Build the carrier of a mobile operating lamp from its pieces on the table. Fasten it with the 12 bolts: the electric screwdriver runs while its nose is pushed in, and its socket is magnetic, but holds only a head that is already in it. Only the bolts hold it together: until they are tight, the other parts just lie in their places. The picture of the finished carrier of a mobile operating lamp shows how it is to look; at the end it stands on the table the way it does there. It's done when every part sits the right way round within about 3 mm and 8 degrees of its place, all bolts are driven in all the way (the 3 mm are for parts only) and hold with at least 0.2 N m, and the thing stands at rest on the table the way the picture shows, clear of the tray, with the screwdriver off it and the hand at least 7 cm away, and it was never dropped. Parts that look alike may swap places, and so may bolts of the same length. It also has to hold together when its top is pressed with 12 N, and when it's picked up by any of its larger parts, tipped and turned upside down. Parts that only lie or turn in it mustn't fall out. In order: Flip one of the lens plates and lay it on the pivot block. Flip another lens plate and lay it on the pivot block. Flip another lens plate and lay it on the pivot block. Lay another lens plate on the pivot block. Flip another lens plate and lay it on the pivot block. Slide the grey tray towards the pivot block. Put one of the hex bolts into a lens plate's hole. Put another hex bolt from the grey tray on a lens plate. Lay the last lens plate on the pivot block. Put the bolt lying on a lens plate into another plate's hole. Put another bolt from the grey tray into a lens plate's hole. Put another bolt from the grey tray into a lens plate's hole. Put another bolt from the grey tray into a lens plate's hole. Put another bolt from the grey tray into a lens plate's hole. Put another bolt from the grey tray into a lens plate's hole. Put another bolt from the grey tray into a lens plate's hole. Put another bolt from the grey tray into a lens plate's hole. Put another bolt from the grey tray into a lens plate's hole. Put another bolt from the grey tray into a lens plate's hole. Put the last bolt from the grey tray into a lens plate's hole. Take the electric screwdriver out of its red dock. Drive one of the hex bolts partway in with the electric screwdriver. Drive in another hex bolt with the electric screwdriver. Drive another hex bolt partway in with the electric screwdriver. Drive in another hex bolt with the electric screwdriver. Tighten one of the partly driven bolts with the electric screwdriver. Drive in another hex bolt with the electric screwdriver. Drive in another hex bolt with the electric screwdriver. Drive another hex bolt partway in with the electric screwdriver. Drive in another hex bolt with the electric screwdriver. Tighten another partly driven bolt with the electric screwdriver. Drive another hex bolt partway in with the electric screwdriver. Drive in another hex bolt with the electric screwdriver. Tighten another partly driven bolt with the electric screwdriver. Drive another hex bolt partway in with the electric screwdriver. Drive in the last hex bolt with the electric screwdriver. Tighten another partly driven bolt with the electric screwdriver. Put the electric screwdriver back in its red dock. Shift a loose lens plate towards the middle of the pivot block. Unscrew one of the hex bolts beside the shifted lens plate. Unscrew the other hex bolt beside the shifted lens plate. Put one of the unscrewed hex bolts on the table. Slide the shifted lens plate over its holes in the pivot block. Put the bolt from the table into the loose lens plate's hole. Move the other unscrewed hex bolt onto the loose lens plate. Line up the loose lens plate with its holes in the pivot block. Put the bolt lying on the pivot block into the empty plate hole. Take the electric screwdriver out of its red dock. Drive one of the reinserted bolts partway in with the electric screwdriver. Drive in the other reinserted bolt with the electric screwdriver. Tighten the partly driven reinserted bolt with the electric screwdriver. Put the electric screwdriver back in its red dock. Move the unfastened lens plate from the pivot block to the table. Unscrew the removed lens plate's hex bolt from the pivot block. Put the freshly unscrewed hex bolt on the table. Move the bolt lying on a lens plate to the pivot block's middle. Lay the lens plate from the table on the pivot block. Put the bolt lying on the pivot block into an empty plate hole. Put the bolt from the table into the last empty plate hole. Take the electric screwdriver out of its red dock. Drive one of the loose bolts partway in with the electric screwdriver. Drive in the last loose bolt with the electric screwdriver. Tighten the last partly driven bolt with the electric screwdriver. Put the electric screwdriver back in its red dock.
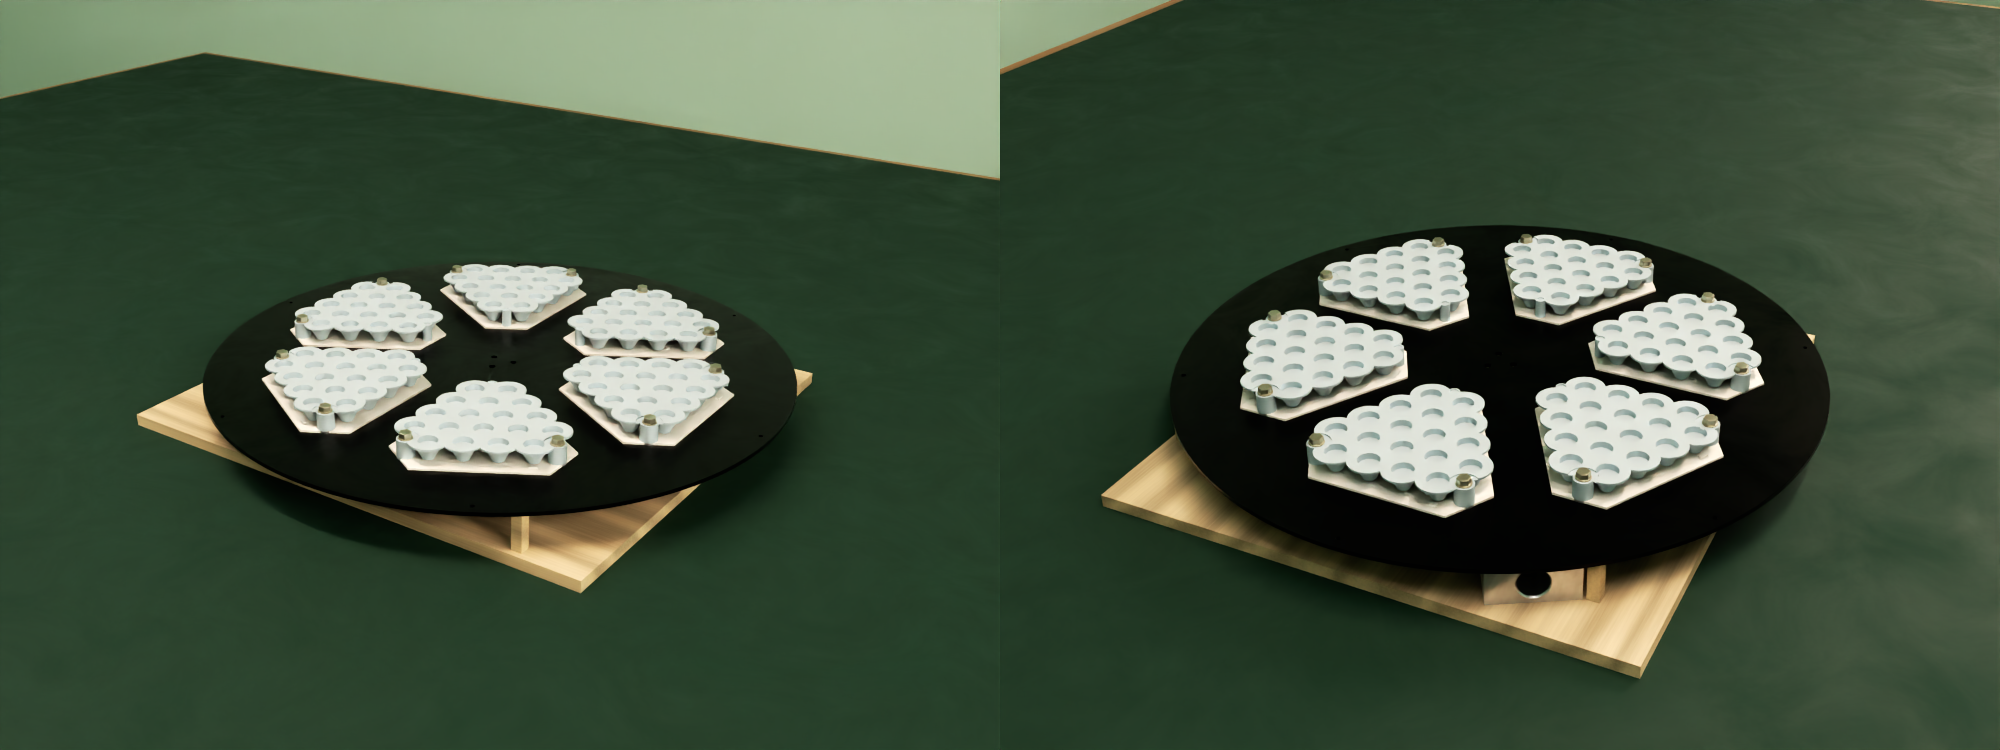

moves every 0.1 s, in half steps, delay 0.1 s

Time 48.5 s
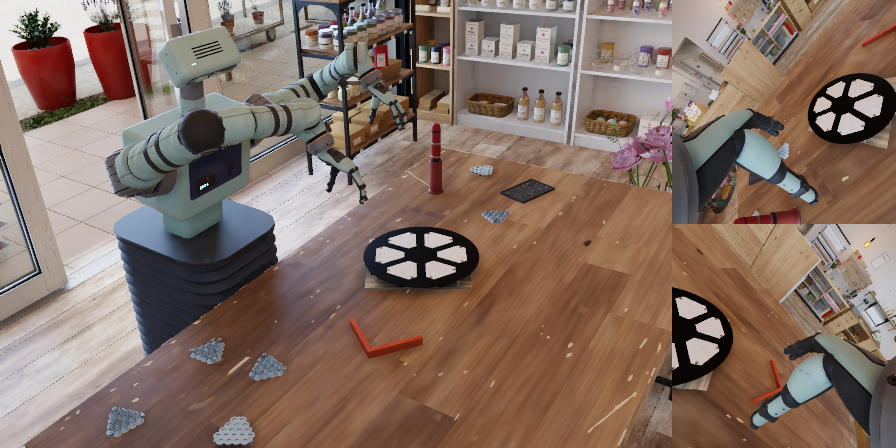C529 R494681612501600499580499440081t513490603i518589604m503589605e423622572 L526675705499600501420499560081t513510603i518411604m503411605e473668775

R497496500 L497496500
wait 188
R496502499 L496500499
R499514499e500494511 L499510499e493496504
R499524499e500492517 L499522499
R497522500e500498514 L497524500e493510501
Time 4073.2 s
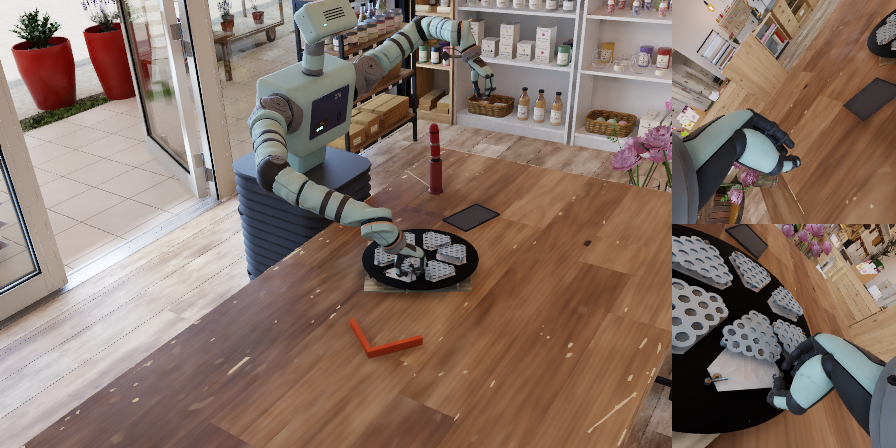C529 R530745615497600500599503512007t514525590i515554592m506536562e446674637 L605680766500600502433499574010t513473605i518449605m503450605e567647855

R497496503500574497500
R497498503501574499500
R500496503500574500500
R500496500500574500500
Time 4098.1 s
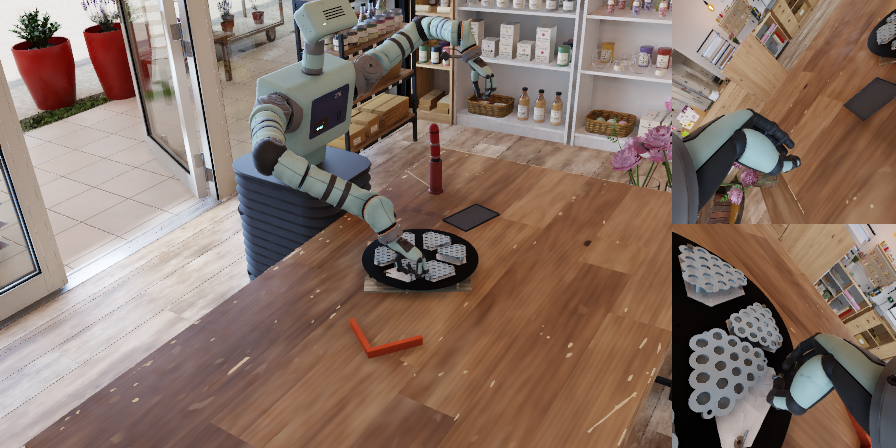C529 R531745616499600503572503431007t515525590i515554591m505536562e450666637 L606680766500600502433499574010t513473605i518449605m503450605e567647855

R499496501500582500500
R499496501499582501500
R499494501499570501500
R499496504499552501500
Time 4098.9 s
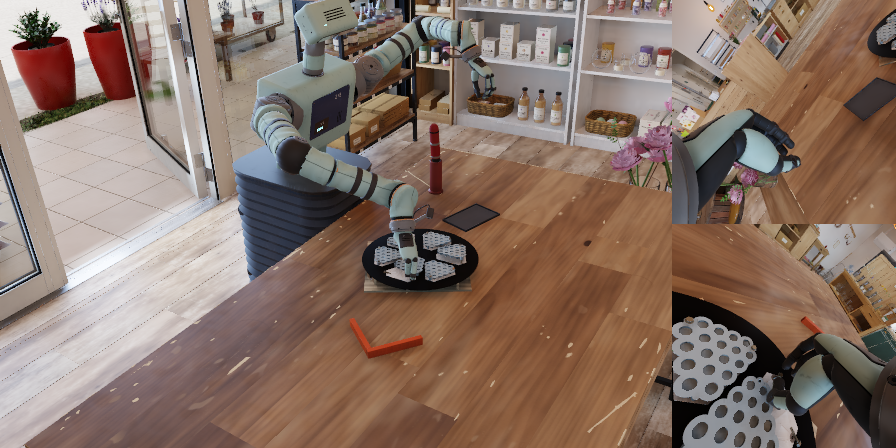C529 R532744615501600502500502400007t515525590i515554591m505536562e463667639 L606680766500600502433499574010t513473605i518449605m503450605e567647855

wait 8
Ri500499500
Rt500504500i501495500
R497496500
Ri501495500
Ri500495500
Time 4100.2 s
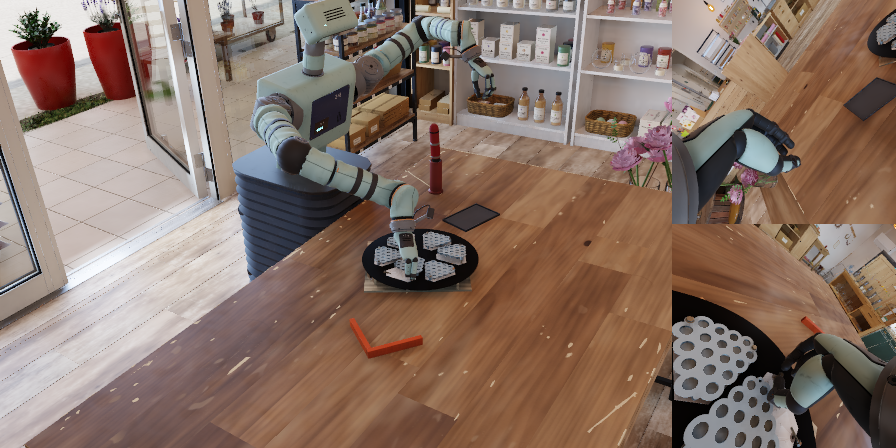C529 R532744615501600502500502400002t515528590i515550592m505536562e463667639 L606680766500600502433499574010t513473605i518449605m503450605e567647855

Rt500501500i500495500
Rt500502500i500495500
Rt500503501i501495500
Rt500504500i500500499
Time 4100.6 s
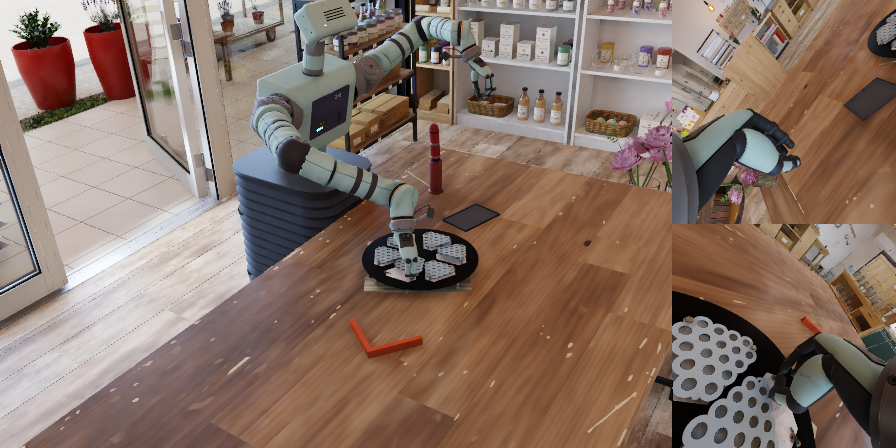C529 R532744615501600502500502400000t515530590i515546592m505536562e463667639 L606680766500600502433499574010t513473605i518449605m503450605e567647855

Rt500504500i500501499
Rt500499500i500499499
Rt500501499i500495499
Rt500503498i501494498m500500498
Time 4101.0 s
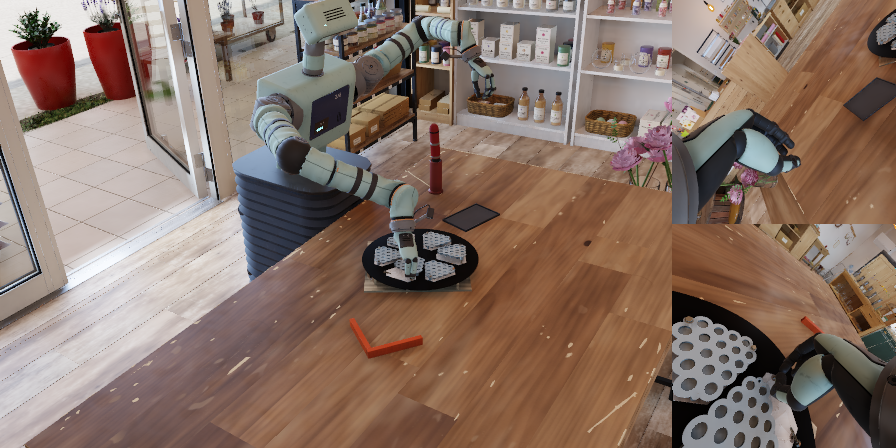C529 R532744615501600502500502400000t515532591i516546592m505536562e463667639 L606680766500600502433499574010t513473605i518449605m503450605e567647855

Rm500500497
hold
Rm500500497
hold
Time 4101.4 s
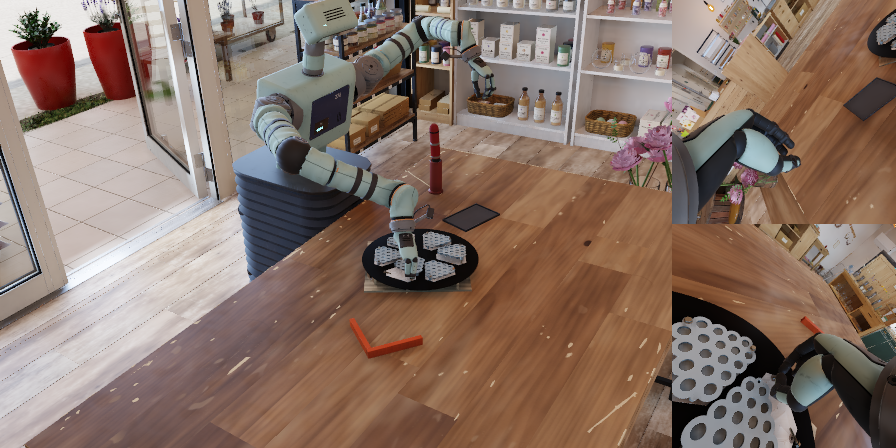C529 R532744615501600502500502400000t514532591i516546592m505536558e463667639 L606680766500600502433499574010t513473605i518449605m503450605e567647855

Rt501503498m500500497
R497500503
Rm500500497
hold
R500498503500492500500m500501498
R500498503500482500500
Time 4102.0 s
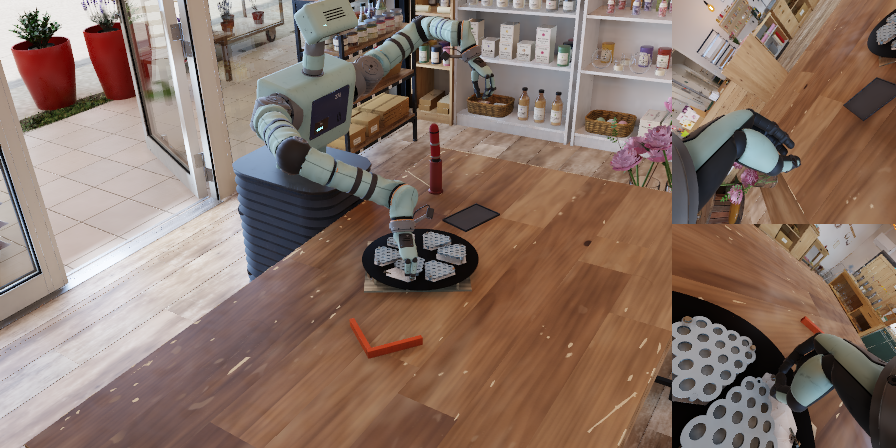C529 R532744615501600502501502400000t515532590i516546592m505536555e462667639 L606680766500600502433499574010t513473605i518449605m503450605e567647855

R499500501500468500500
R499500501500456500500e476496496
R499500501500450500500
R499500501500448500500
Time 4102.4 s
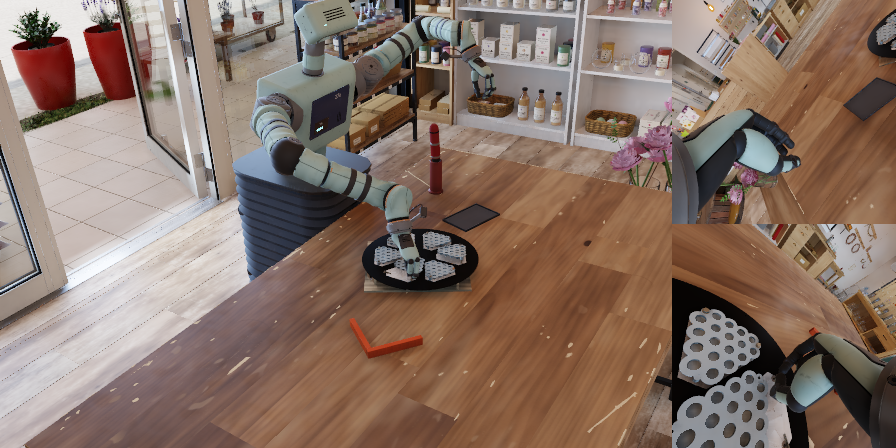C529 R532744615500600502527502404000t515531590i516545592m505537554e457666638 L606680766500600502433499574010t513473605i518449605m503450605e567647855

R499500501500448500500
R497498503500448500500
R496498501500448500500
R496498501501448499500t500504498
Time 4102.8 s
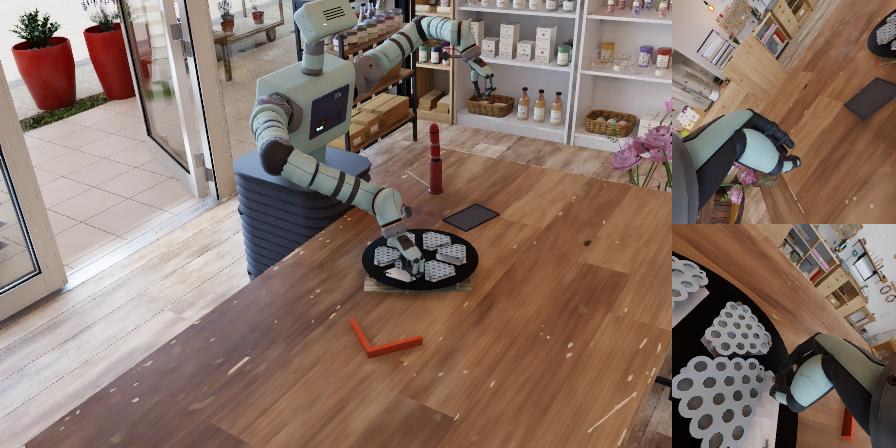C529 R532744616499600501563502422000t515531590i516545592m505537554e450666637 L606680766500600502433499574010t513473605i518449605m503450605e567647855

R496498501501448499500
R496498501500448500500
R497498500500448500500
R497498500500448500500
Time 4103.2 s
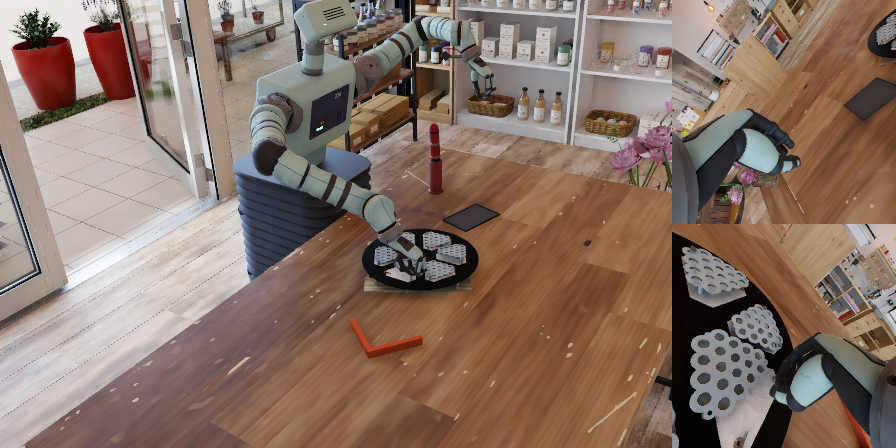C529 R531744616498600501588502452000t515531590i516545592m505537554e448666637 L606680766500600502433499574010t513473605i518449605m503450605e567647855

R497498500500448500500
R497498497500448500500
R497498497501448499500
R497498500501448499500
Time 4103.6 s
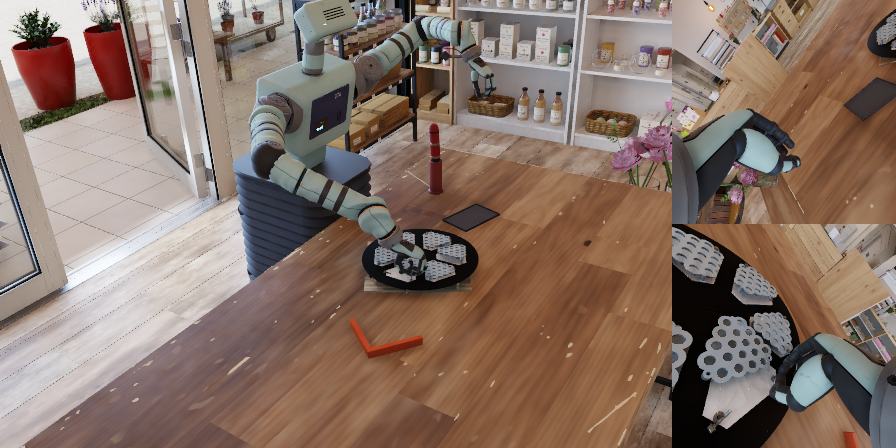C529 R531744615497600500599503490000t515531591i516545592m505537554e447671637 L606680766500600502433499574010t513473605i518449605m503450605e567647855

R497498503501448499500
R497498503500448500500
R497498503500448500500
R497500503500450500500
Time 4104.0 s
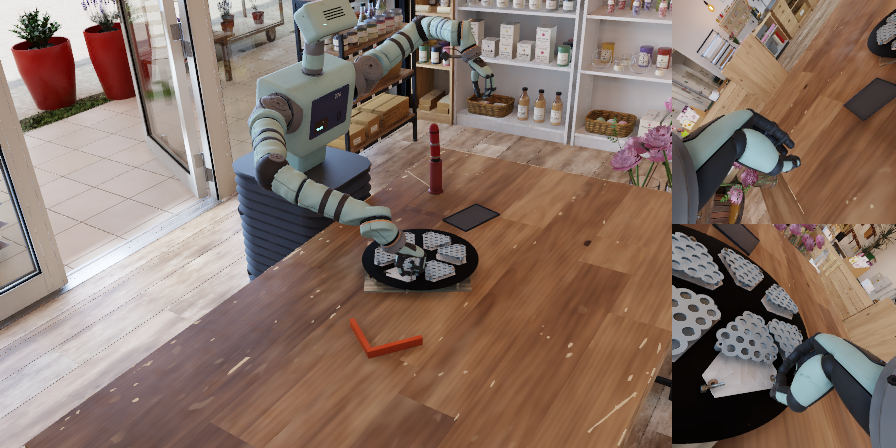C529 R530744615498600499595502530000t514531590i516545592m505537554e451679638 L606680766500600502433499574010t513473605i518449605m503450605e567647855

R497500503500458500500
R497498503500468500500
R497498500500480500500
hold
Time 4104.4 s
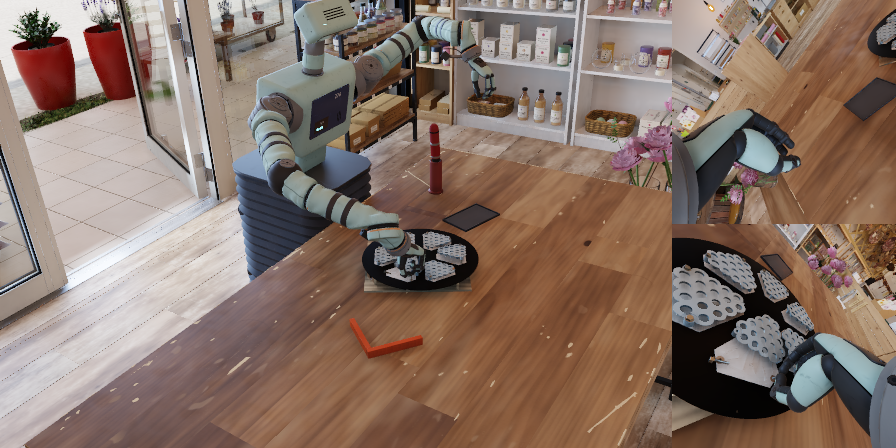C529 R530744615498600499583502556000t514531591i516545592m505537554e457682640 L606680766500600502433499574010t513473605i518449605m503450605e567647855

hold
hold
hold
hold
hold
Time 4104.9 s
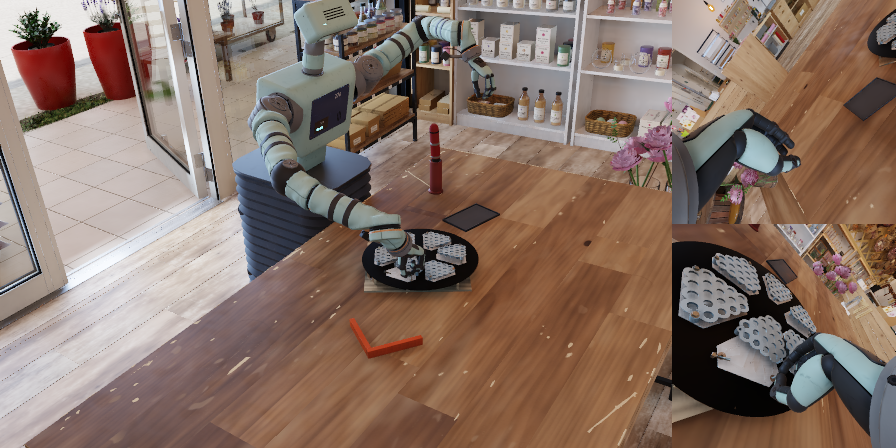C529 R530744615498600499582502557000t514531591i516545592m505537554e457682640 L606680766500600502433499574010t513473605i518449605m503450605e567647855

Rt501504498
Rt500502499i500498499
Rt500499500i500501500
hold
Rt500498500i500502500
Rt500497500i500503500
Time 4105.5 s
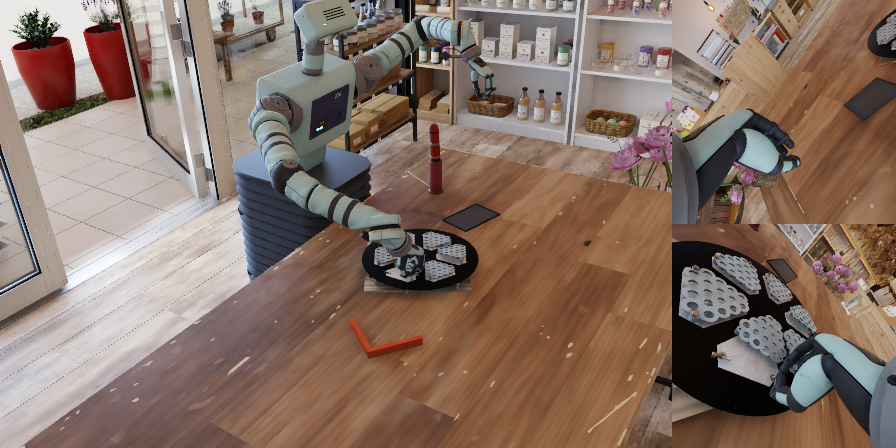C529 R530744615498600499582502557000t514530590i516546592m505537554e457682640 L606680766500600502433499574010t513473605i518449605m503450605e567647855

Rt500495500i499504500
Rt500495500i499507500m500499504
Rm500499506
Rm500499506
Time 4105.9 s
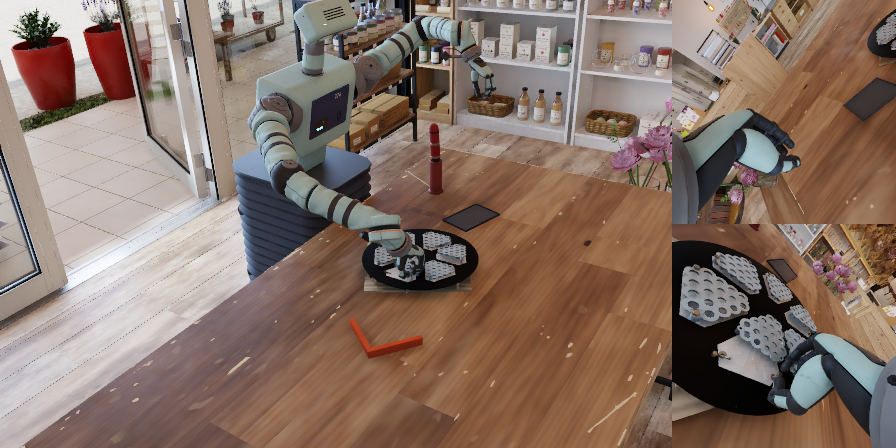C529 R530744614498600499582502557006t514525590i515552592m505536557e457682640 L606680766500600502433499574010t513473605i518449605m503450605e567647855

Rm500500505
hold
hold
hold
hold
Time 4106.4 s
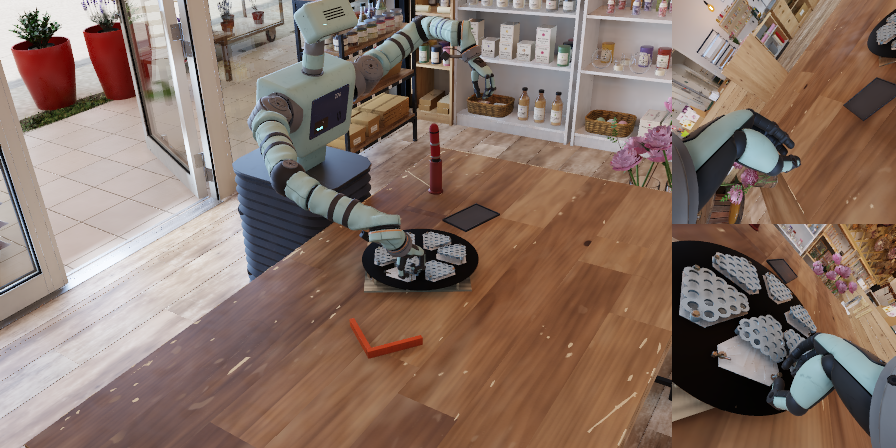C529 R530744615498600499582502557008t514525590i515554592m505536562e457682640 L606680766500600502433499574010t513473605i518449605m503450605e567647855

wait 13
R497498503500512500500
R497498503500530500500
R499496501500550500500
R497496500500570500500
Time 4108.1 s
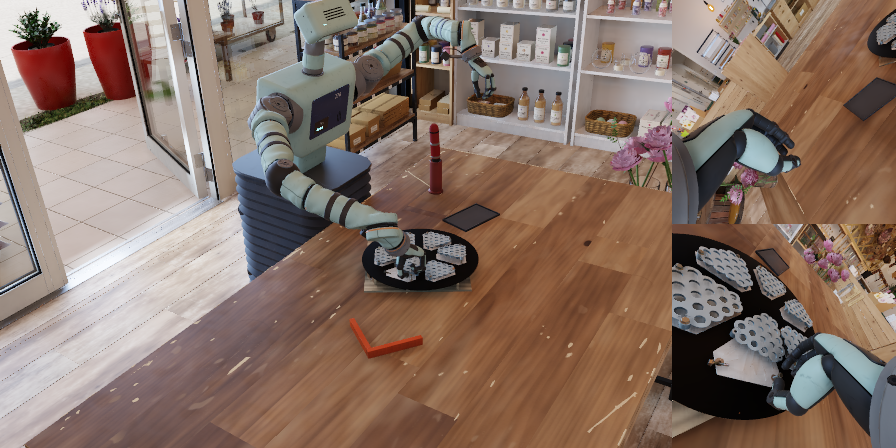C529 R530744615497600499593503537008t514525590i515554592m505536562e452680638 L606680766500600502433499574010t513473605i518449605m503450605e567647855

R497496500500578500500e466454491
R499496501499580499500
R497498503499578499500
R499496504501576499500
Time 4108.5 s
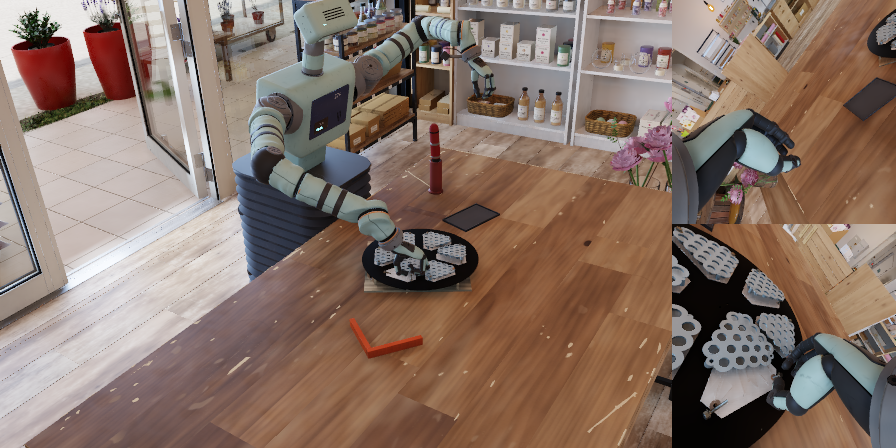C529 R531745616497600500598503478008t514525590i515554592m505536562e447668637 L605680766500600502433499574010t513473605i518449605m503450605e567647855

R497496503501578499500
R497496500500580500500
R497494500497580500500
R499494499497582500500
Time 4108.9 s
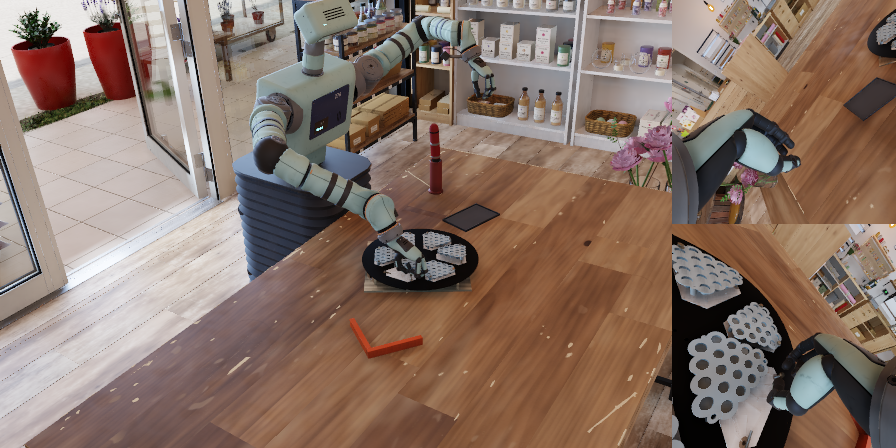C529 R531744616499600503568503427008t514525590i515554592m505536562e450665637 L605680766500600502433499574010t513473605i518449605m503450605e567647855

R499496499500582500500
R497496500499582501500e556504509
R499496501499570501500
R499496501499554501500
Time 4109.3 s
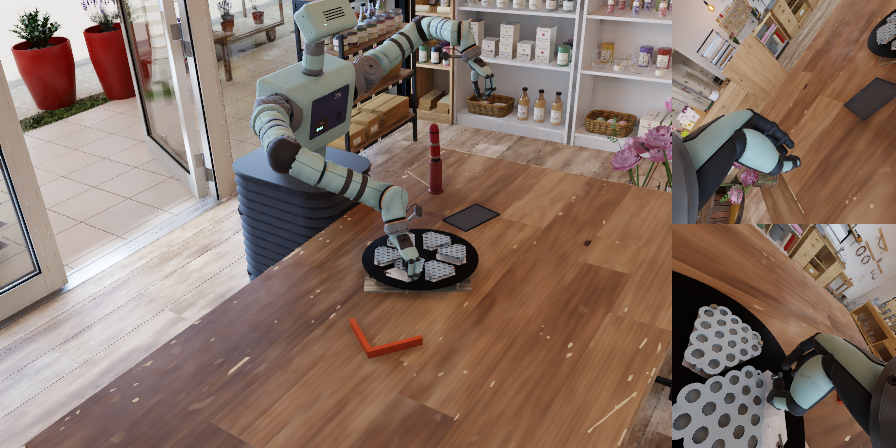C529 R532744615501600503516503401008t514525590i515554592m505536562e459666639 L606680766500600502433499574010t513473605i518449605m503450605e567647855

R497496500499534501500
hold
hold
hold
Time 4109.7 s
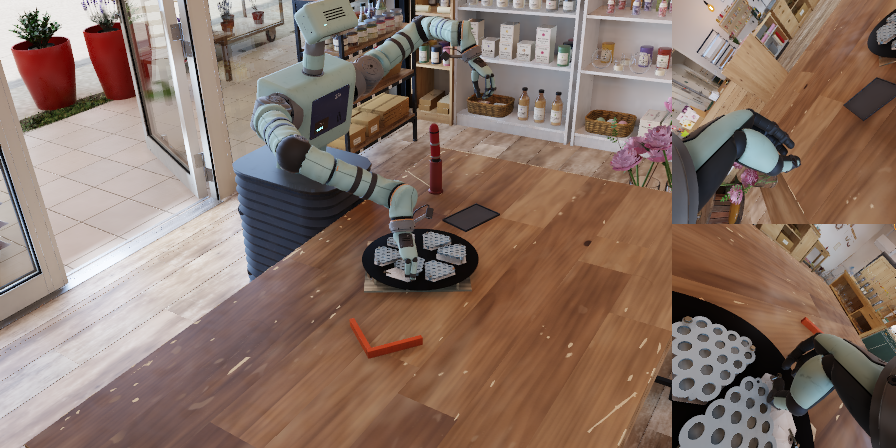C529 R532744615501600502501502400008t514525590i515554592m505536562e463666639 L606680766500600502433499574010t513473605i518449605m503450605e567647855

R499498501
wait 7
Rt500502500i500498500
R497498503t500505500i500495500
R499498504
Ri500495500
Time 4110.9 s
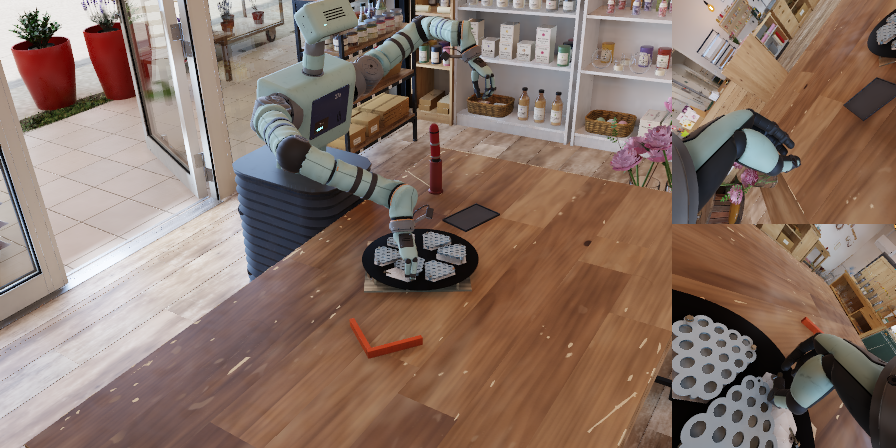C529 R532744615501600502501502400003t514528590i515550592m505536562e463666640 L606680766500600502433499574010t513473605i518449605m503450605e567647855

R499496501i501495500
Rt500502500i500495500
Rt500502500i500497500
Rt500503500i500500499
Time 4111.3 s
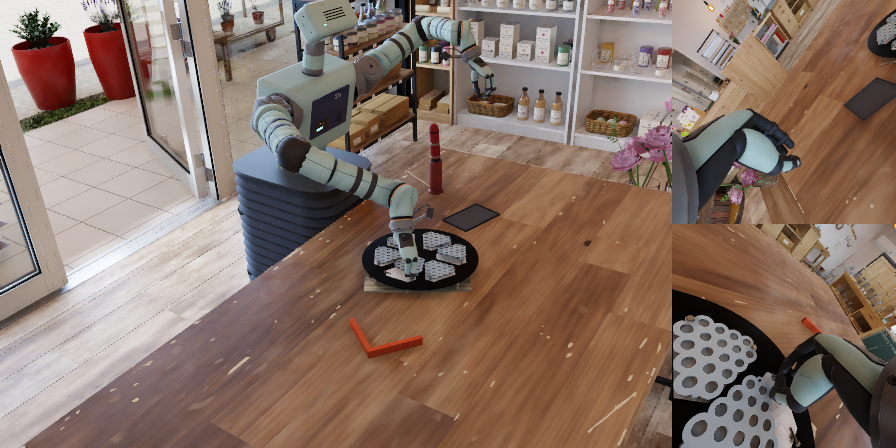C529 R532744615501600502501502400000t514531591i515547592m505536562e463666640 L606680766500600502433499574010t513473605i518449605m503450605e567647855

Rt500504500i500501499
Rt500504500
Rt500504500
Rt500500499i500498499
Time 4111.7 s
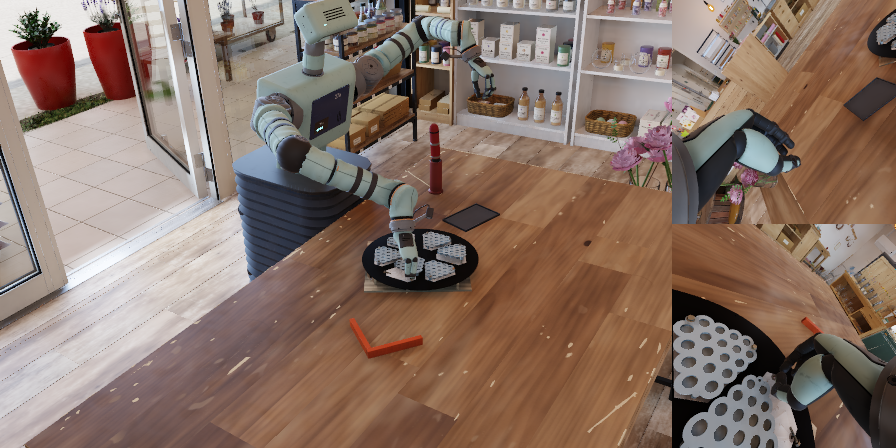C529 R532744616501600502501502400000t514534591i515548592m505536562e463666640 L606680766500600502433499574010t513473605i518449605m503450605e567647855

Rt501502498i501495498m500500498
Rm500500497
Rt501503498
Rm500500497
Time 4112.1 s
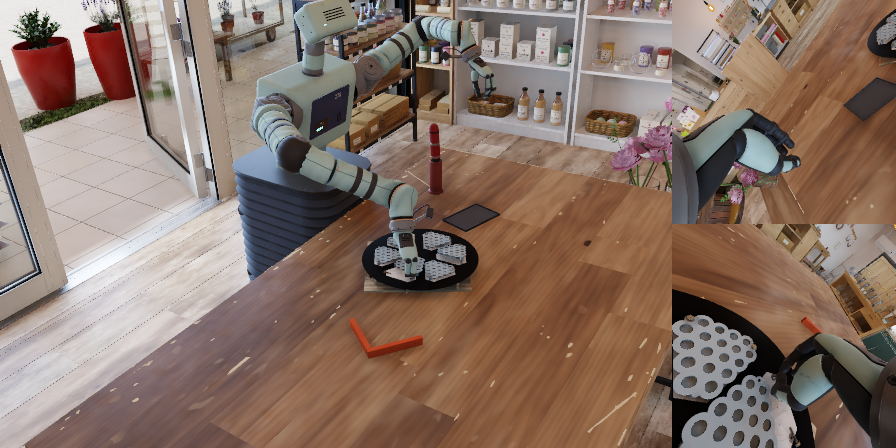C529 R532744615501600502501502400000t515533591i516547592m505536559e463666640 L606680766500600502433499574010t513473605i518449605m503450605e567647855

R500498500m500500497
hold
R499498501t501504498m500500497
R499498501500490500500
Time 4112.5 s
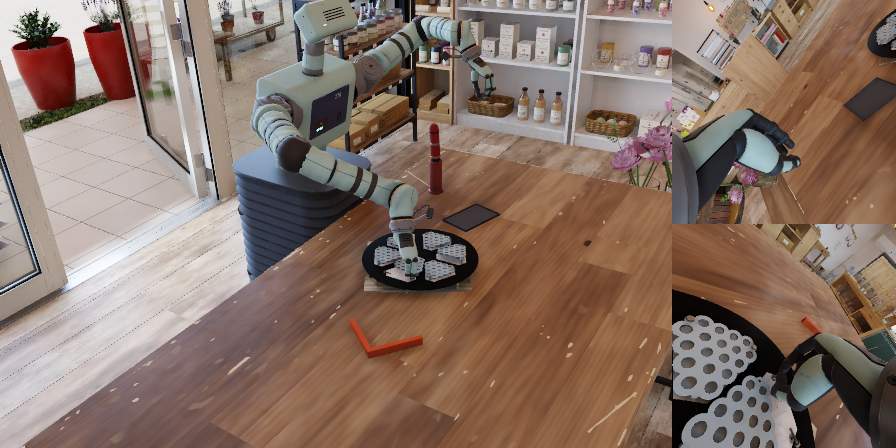C529 R532744615501600502501502400000t514533591i516547592m506536556e463666640 L605680766500600502433499574010t513473605i518449605m503450605e567647855

R499498501500478500500
R497498500500466500500m500501499
R497498500500456500500m500501499
R497498500500450500500
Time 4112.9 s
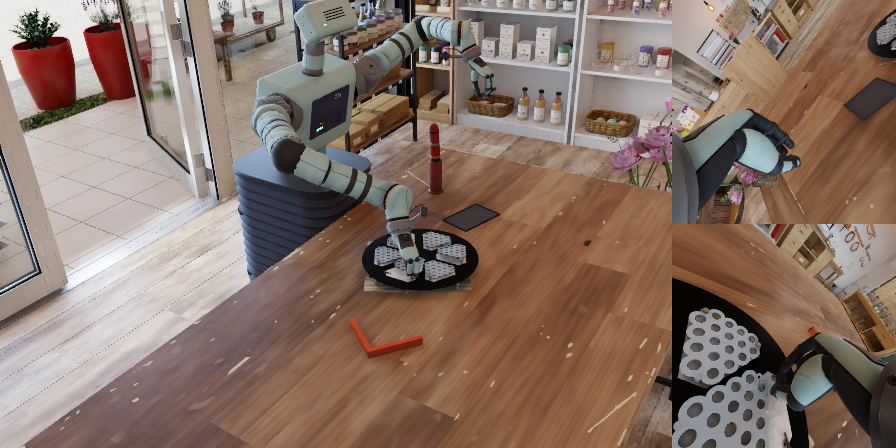C529 R532744616500600502526502403000t515533591i516547592m506537554e458666638 L606680766500600502433499574010t513473605i518449605m503450605e567647855

R497498500500448500500e473496495
R497498500501450499500
R499498501501450499500
R499498501500448500500
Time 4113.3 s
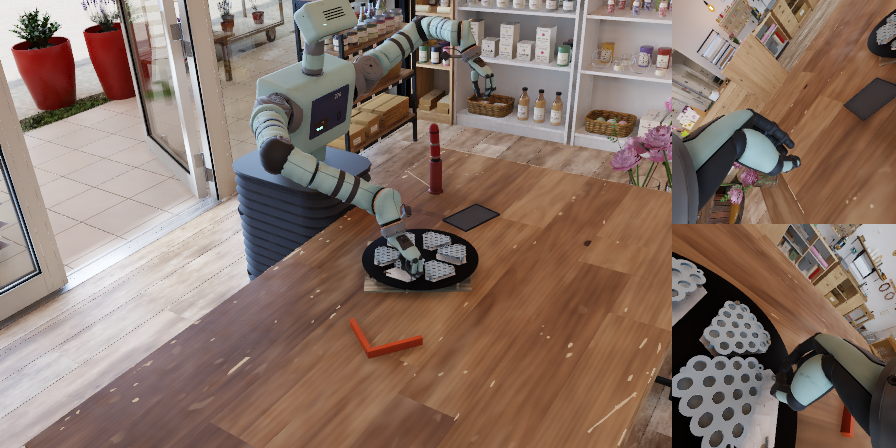C529 R531744616499600502561502421000t515533591i516547592m506537554e451665637 L606680766500600502433499574010t513473605i518449605m503450605e567647855

R497498500500450500500
R497498500501450499500
R497498503501448499500
R497500503500448500500
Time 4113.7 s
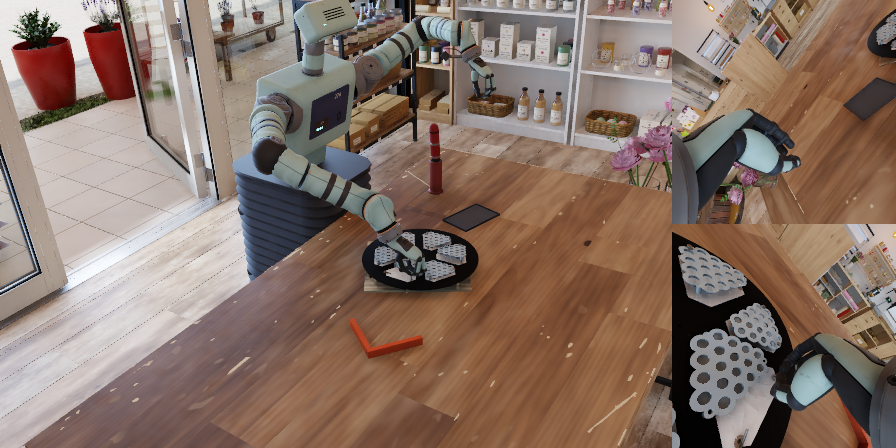C529 R531744616498600502587502451000t515533591i516547592m506537554e447665637 L606680766500600502433499574010t513473605i518449605m503450605e567647855

R499500501500450500500
R499498499500450500500
R499498499500450500500t500504498
R500498500500448500500
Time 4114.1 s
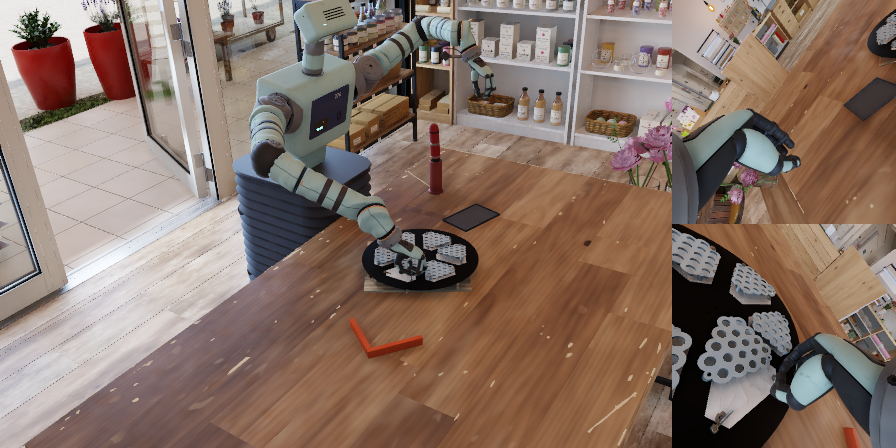C529 R530744615498600500599502487000t515533591i516547592m506537554e447669637 L605680766500600502433499574010t513473605i518449605m503450605e567647855

R499498501500448500500
R497498503501448499500
R499498504500448500500
R499500504500448500500
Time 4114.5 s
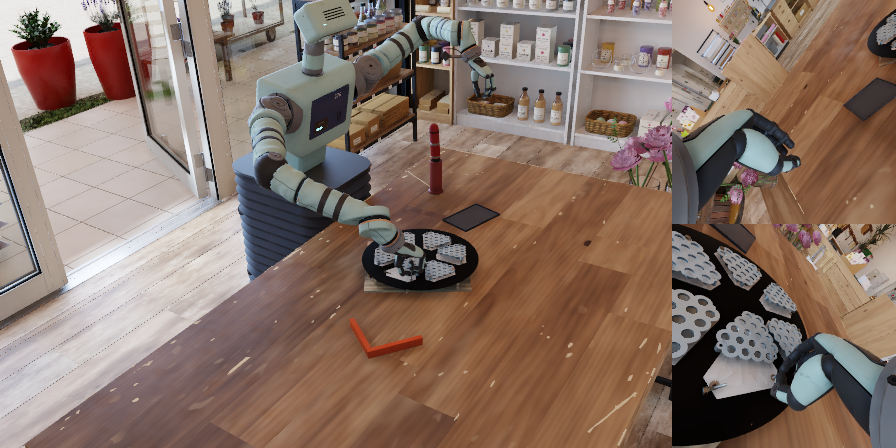C529 R530744615498600500596502526000t514533591i516547591m506537554e449677638 L606680766500600502433499574010t513473605i518449605m503450605e567647855

R499500504500450500500
R499500501500458500500
R499500501499470501500
R499500501499484501500
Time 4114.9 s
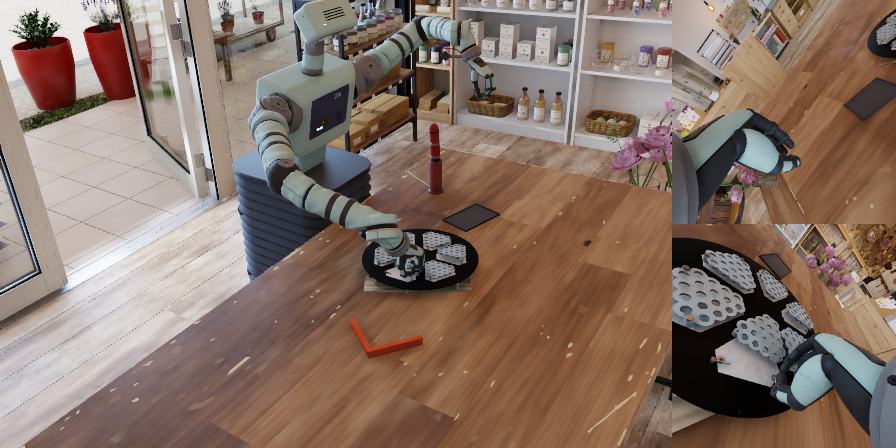C529 R530744615498600499584502555000t514533591i516546591m506537554e456682639 L606680766500600502433499574010t513473605i518449605m503450605e567647855

hold
hold
hold
hold
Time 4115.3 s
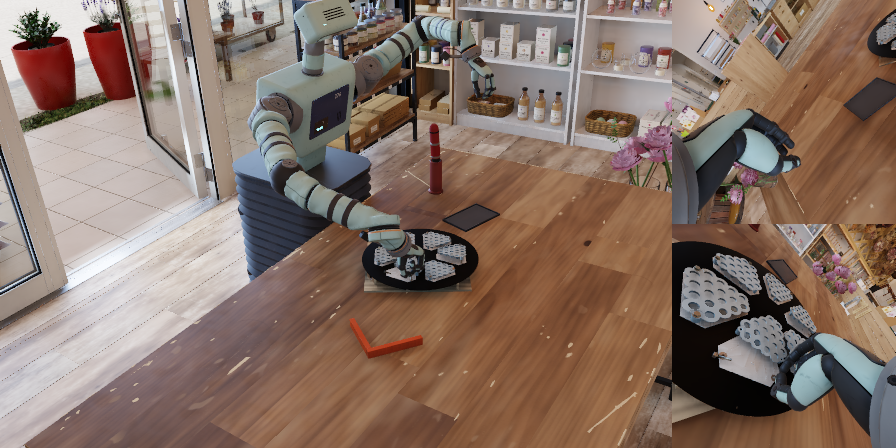C529 R530744615498600499582502557000t514533591i516546591m506537554e457682640 L605680766500600502433499574010t513473605i518449605m503450605e567647855

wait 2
Rt501503498i500498499
Rt500501500i500499500
Rt500499500i500501500
Rt500498500i500502500
Rt500497500i500503500
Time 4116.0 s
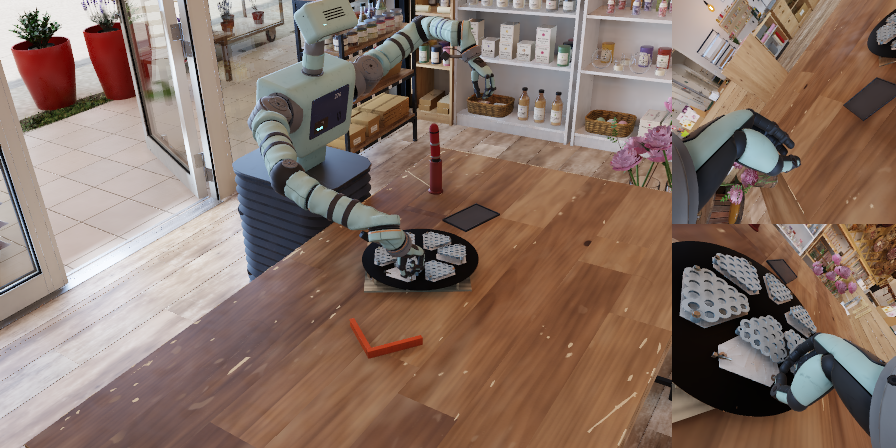C529 R530744615498600499582502557000t514532590i516547591m506537554e457682640 L606680766500600502433499574010t513473605i518449605m503450605e567647855

Rt500496500i500503500
Rt500493500i499505500m500500502
Rt500495500m500499505
Rm500499506
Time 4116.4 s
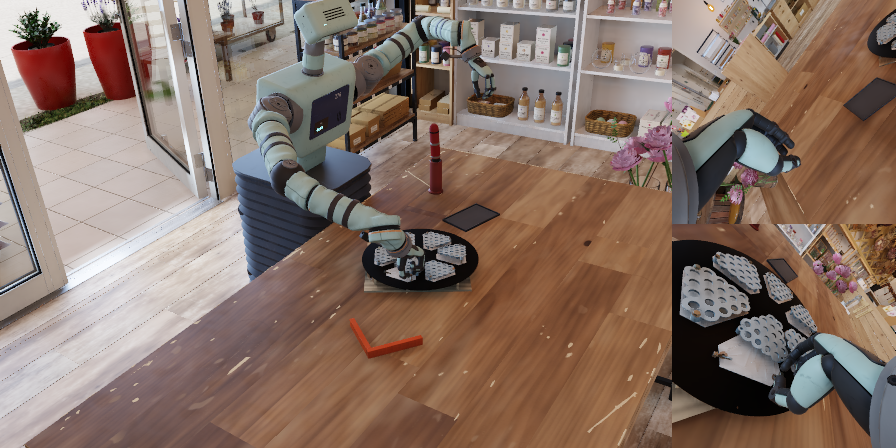C529 R530745615498600499582502557006t514526590i515552591m506537556e457682640 L606680766500600502433499574010t513473605i518449605m503450605e567647855

Ri500502500m500500505
Rm500500504
hold
hold
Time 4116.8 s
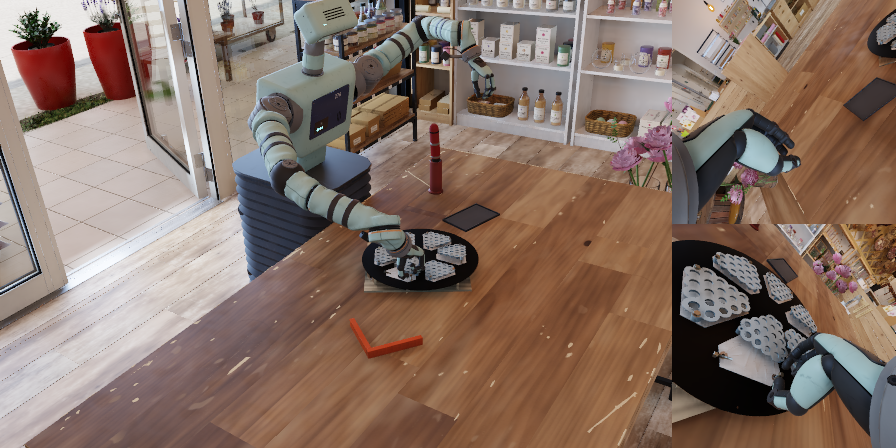C529 R530745615498600499582502557007t514525590i515554591m506536562e457682640 L606680766500600502433499574010t513473605i518449605m503450605e567647855

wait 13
R497496503500502500500
R499496501500516500500
R497496500500532500500
R497496500500554500500
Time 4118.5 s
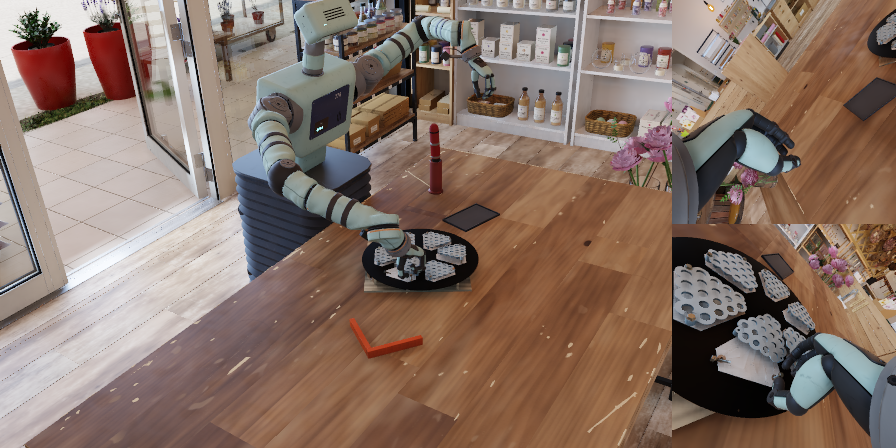C529 R530744615497600499589503546008t514525590i515554591m506536562e454681639 L606680766500600502433499574010t513473605i518449605m503450605e567647855

R499496501500572500500
R497496500499578499500
R499496501499580499500
R499496504500578500500
